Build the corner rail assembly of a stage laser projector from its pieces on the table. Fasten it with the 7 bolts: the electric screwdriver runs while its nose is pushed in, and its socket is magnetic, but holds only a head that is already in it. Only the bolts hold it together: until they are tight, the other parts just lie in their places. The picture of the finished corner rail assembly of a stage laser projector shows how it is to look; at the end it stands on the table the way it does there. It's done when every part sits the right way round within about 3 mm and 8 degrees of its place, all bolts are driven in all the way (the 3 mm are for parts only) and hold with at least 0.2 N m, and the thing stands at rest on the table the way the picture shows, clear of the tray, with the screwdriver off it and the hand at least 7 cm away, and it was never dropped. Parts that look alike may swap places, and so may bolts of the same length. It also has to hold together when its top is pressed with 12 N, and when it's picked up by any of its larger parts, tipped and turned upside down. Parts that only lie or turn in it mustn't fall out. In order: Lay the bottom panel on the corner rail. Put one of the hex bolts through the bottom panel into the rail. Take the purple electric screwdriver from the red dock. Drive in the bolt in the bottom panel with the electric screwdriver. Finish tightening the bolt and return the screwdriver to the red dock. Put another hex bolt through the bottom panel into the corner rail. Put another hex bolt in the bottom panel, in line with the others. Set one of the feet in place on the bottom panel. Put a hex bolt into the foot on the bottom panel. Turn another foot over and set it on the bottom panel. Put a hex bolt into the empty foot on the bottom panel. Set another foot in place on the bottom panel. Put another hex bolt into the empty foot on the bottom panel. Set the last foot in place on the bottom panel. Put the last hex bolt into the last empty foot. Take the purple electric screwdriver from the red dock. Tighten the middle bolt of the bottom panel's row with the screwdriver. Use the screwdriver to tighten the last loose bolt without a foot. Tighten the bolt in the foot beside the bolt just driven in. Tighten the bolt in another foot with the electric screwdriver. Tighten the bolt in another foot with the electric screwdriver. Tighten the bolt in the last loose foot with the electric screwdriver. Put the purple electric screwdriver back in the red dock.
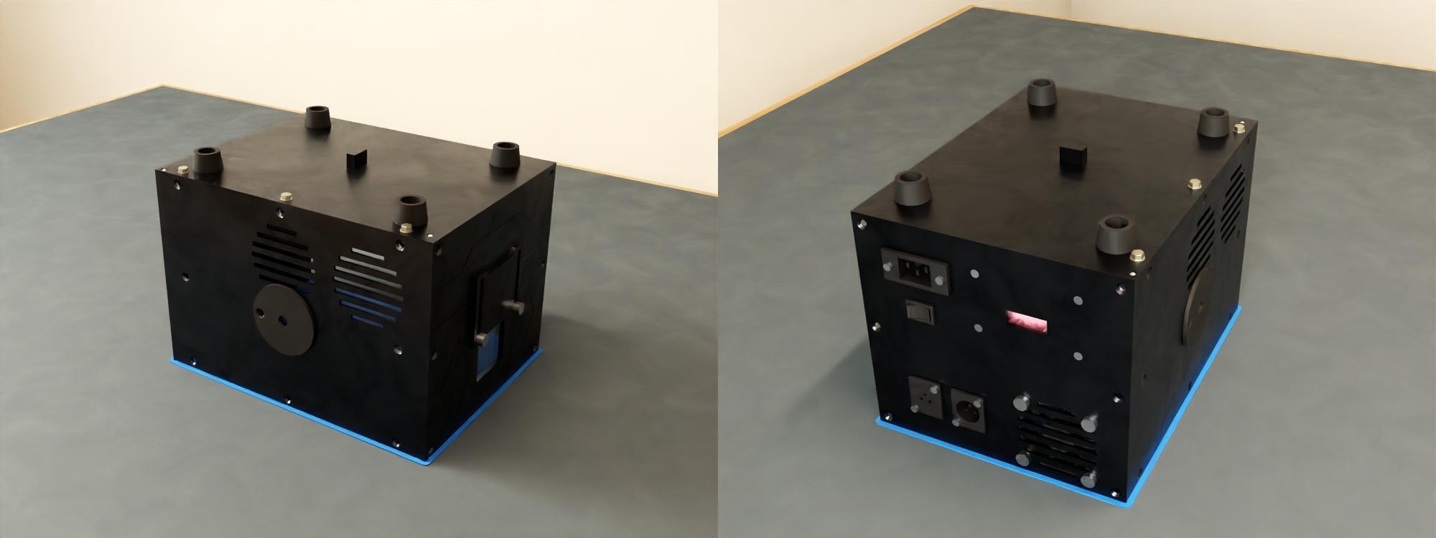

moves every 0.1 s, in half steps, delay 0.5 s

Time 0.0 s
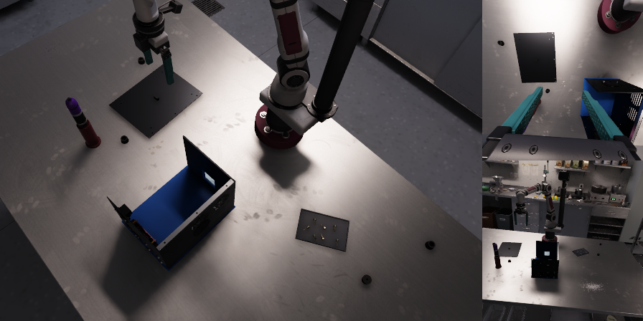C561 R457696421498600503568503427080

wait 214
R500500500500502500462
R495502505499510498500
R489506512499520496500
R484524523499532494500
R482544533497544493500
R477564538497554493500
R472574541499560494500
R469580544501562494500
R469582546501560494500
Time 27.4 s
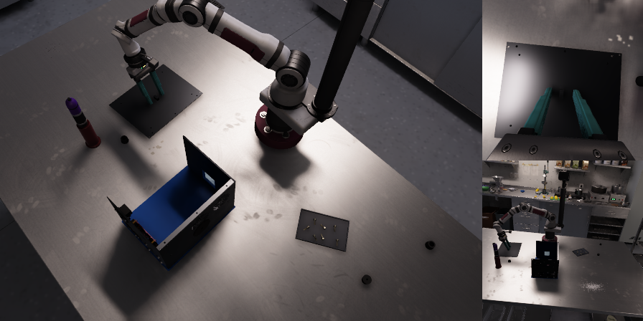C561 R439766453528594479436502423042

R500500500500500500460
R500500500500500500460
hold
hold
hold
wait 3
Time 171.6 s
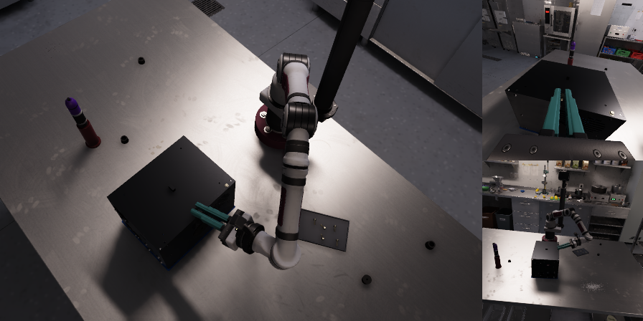C561 R482719336420532551553498585009

hold
R500500500
hold
hold
hold
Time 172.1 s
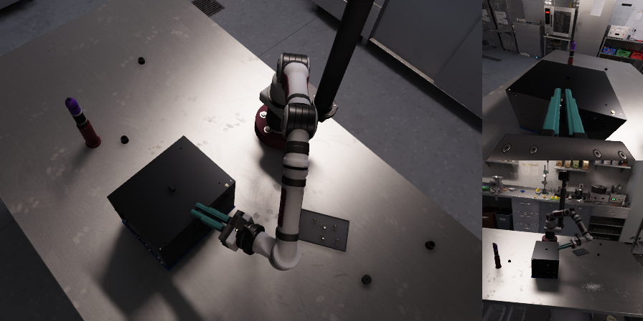C561 R482719336420532551553498585009

hold
hold
hold
hold
R498502500
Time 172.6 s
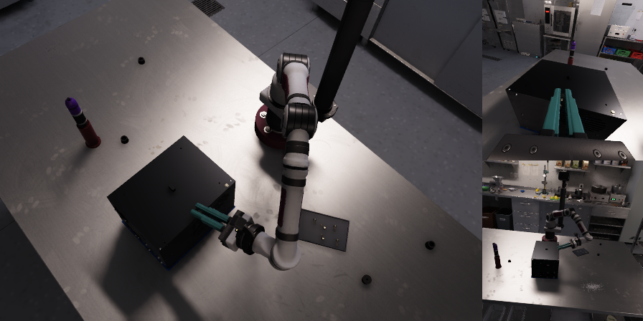C561 R482719336420532551553498585009

hold
R500502500
R502502499
R504500499
hold
R504500499
R504500501
R502500500
R500500502
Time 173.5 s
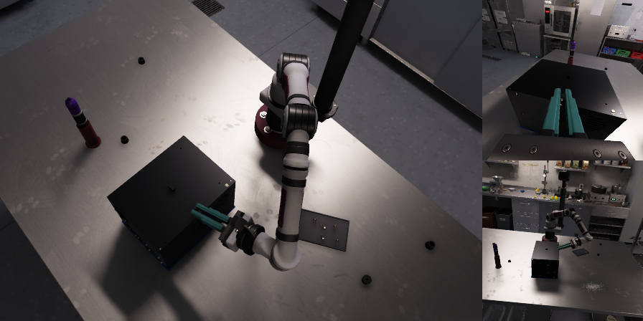C561 R482720336420532551553498585009

R499500504
R500500502
R500500500
R500502498
hold
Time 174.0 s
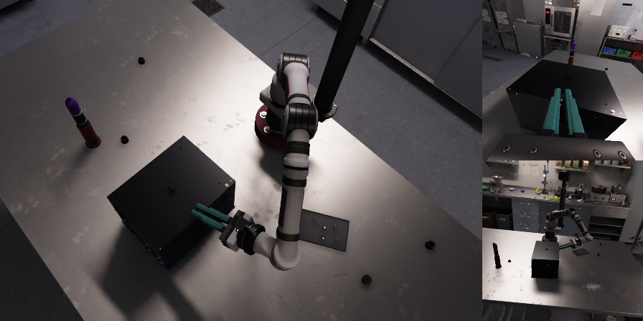C561 R482719336420532550553498585009

hold
hold
hold
hold
hold
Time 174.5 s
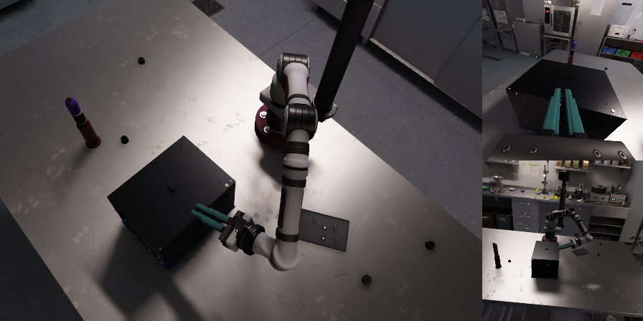C561 R482720336420532551553498585009

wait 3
R500502500
R498504500
R498506500
hold
R500504500
R500506500
hold
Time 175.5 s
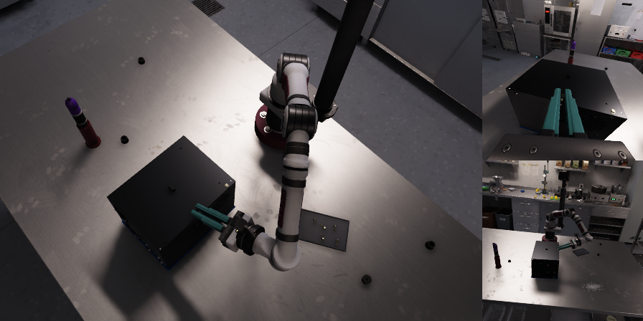C561 R482720336420532551553498585009

R501502502
hold
R500500502
hold
R498500501
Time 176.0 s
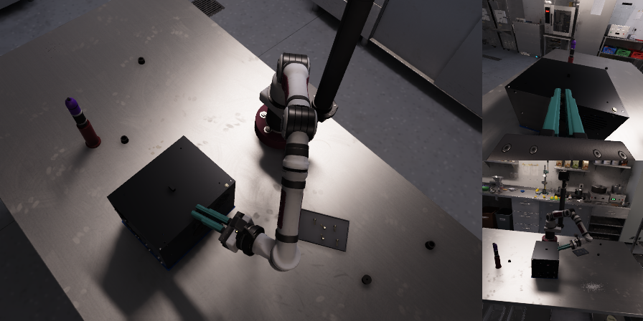C561 R482721336420532551553498585009

R498500500
hold
R500500498
hold
hold
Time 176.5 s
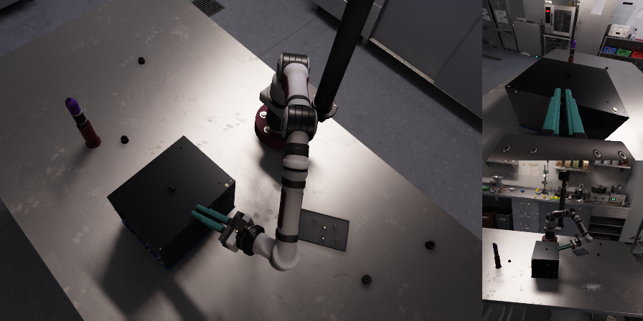C561 R482721336420533550553498585009

R502500500
hold
hold
R500500500
hold
hold
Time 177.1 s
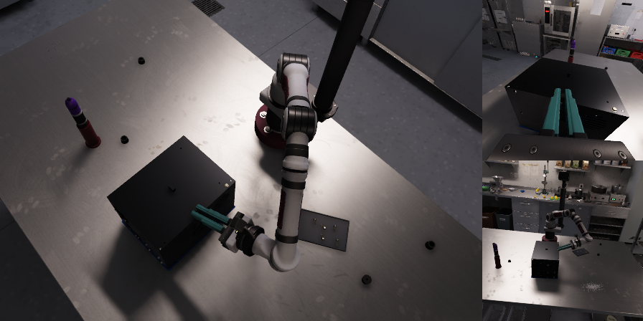C561 R482721336420532551553498585009

hold
hold
hold
R500500500500500500515
R500500500500500500511
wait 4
R503494497
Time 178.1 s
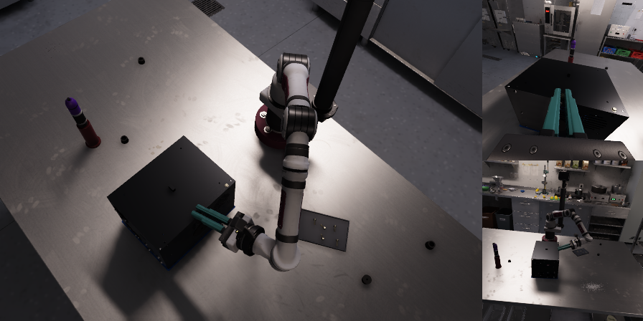C561 R482721336420532551553498585020

R510480492
R514470491
R514468491
R510474492
hold
hold
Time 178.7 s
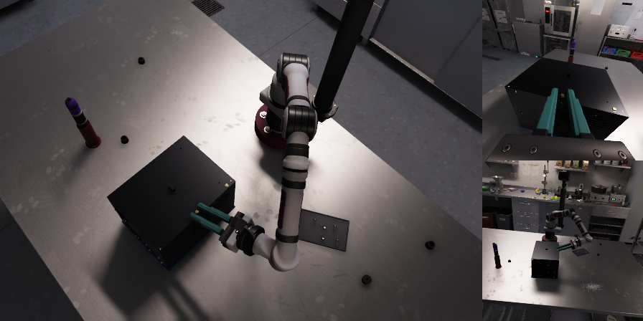C561 R483720335420532551553498585020

hold
hold
hold
hold
hold
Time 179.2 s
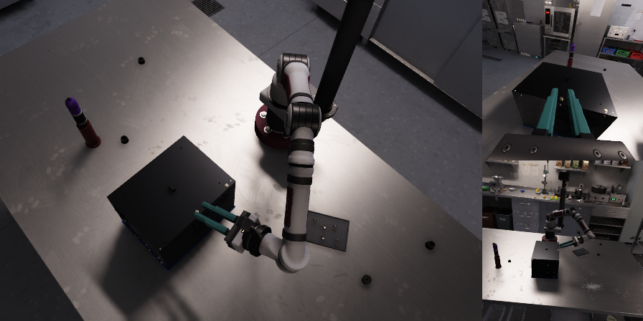C561 R485715334420533551553498585020

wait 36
R504498501498502500503
R515492499495504497500
R533490498487508495500
R560498498480514491500
R583508497474520488500
R597518498470524487500
R603528500467526484500
R602536504463526483500
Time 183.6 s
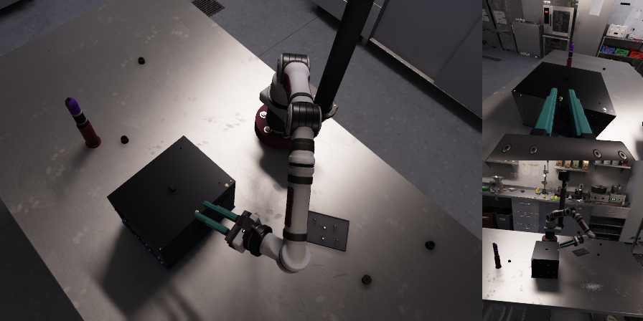C561 R487714334422535551554499584023

R600542505461528483500
R596546502461528481500
R595546500461528481500
R593546499461530481500
R590548501459530480500
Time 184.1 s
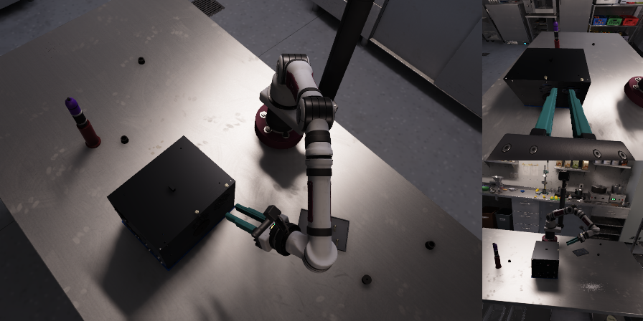C561 R510718333436557552569513571023

R588552500460530478500
R588552500460528478500
R589552498461528481500
R589550496461528481500
R588550492463526481500
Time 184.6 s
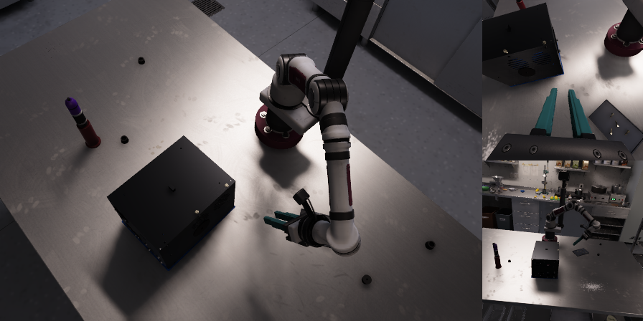C561 R535730334458581541586521546023

R584552491463526481500
R584554493465524482500
R581554497469522484500
R575556497471520485500
R562554498477516486500
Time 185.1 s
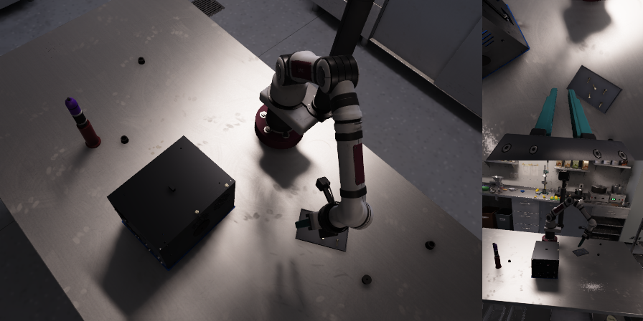C561 R555743334477595521596518520023

R543544500484512490500
R524530502489508493500
R510516502
R502506500
hold
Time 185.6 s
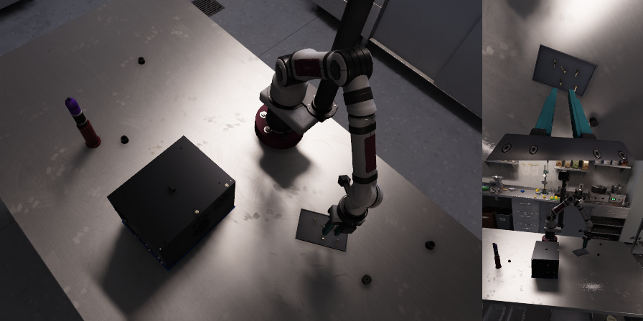C561 R578758332493600493600507495023

hold
hold
hold
hold
hold
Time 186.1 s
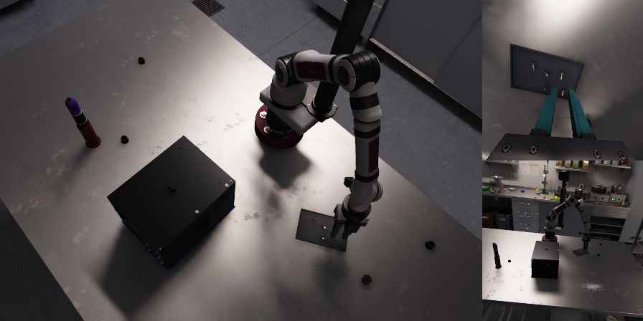C561 R583764332496599487599503490023

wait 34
R500504500500500500495
R502514499500502500500
R503520497
R503520497498502500500
R502516499
R502514500
R500510500
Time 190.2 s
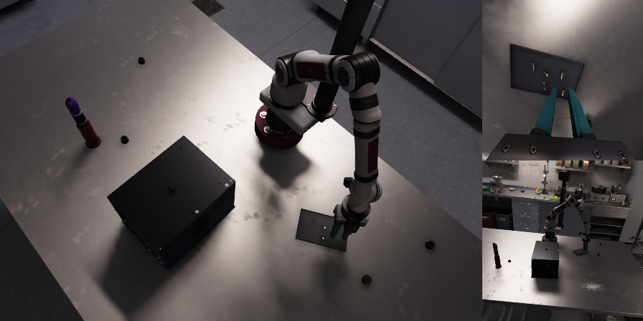C561 R583765332496599488599502490020

R500504500
hold
hold
hold
hold
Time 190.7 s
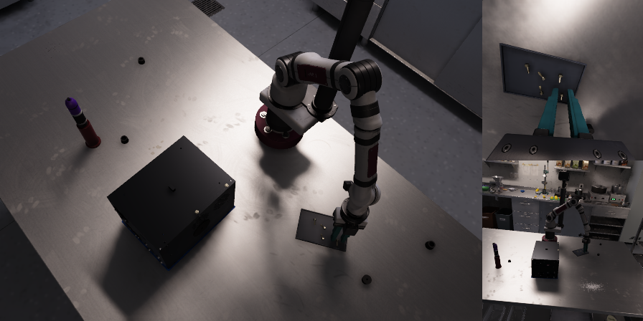C561 R583769332496599487599502489017

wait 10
R500500500500500500483
hold
R498500500
hold
hold
hold
hold
hold
hold
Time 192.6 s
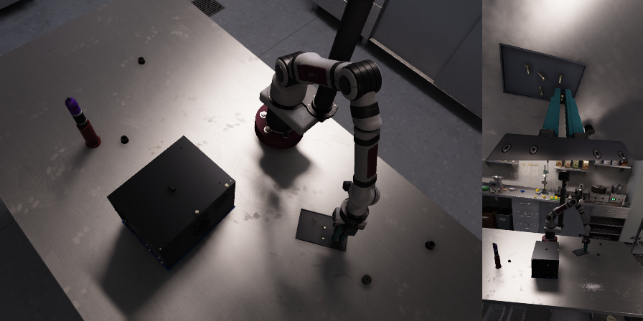C561 R583769332496599487599502489009

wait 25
R498498500502500500500
R492486498505496503500
R481470495509492504500
R459454492517488508500
R439444488522484511500
R428442483525478514500
R422446482527476517500
R418448483530476519500
R414448482530474519500
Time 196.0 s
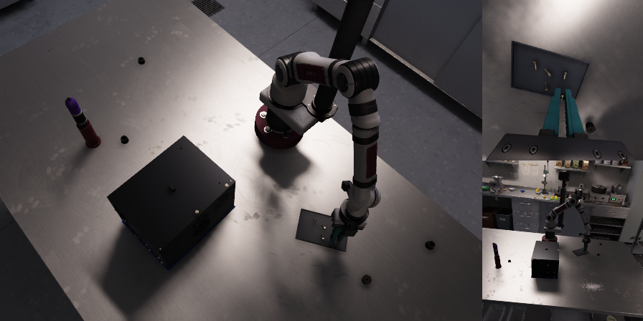C561 R579763331494600493600506494009

R412450479532474520500
R412454479532474520500
R410456481532472520500
R408456480532472520500
R408458482532474520500
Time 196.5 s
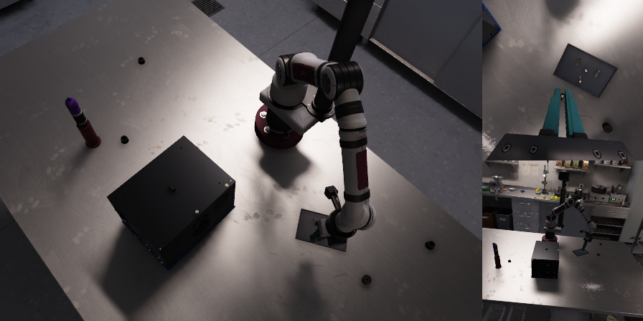C561 R561750327482598513598516515009

R405460484532474520500
R403462485530474519500
R398464486530474519500
R396464488530474519500
R396464488530474519500
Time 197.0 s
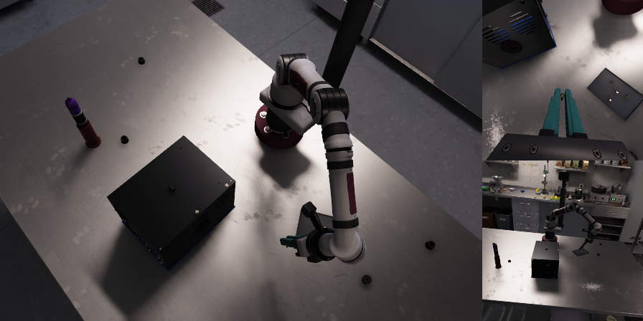C561 R538737322462587532588522543009

R398464488528474519500
R400464489529476517500
R397468492529476517500
R395474494527476517500
R393478493525476516500
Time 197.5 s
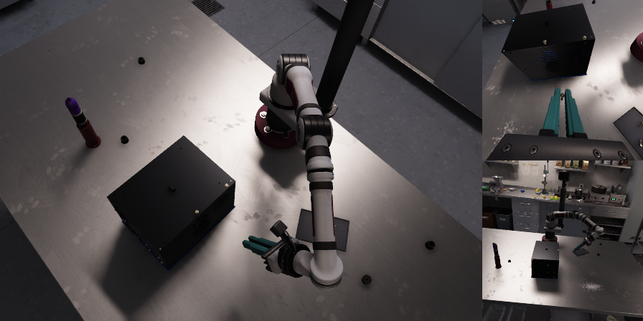C561 R509726318440567544571519568009

R395482494525478516500
R400484495523480516500
R414490498520482513500
R438500502514484510500
R463508501511488507500
